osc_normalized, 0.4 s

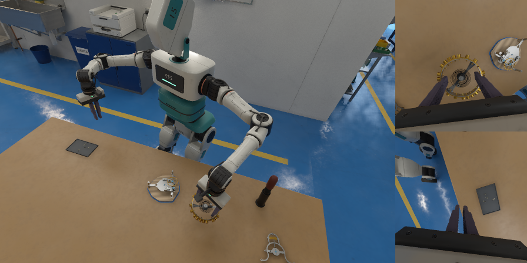R 439 -291 153, 0 0 -100, 100 -9 0, 12. L 446 503 107, -3 -14 -99, -8 -99 14, 83. Base. Camera 851 700 954, -60 -41 -68, -62 78 7

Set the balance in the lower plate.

[0.000, 0.000, 0.000, 0.000, 0.000, 0.000, 0.82, 0.015, -0.380, 0.070, 0.065, 0.056, 0.517, -0.56, 0.000, 0.000, 0.000]
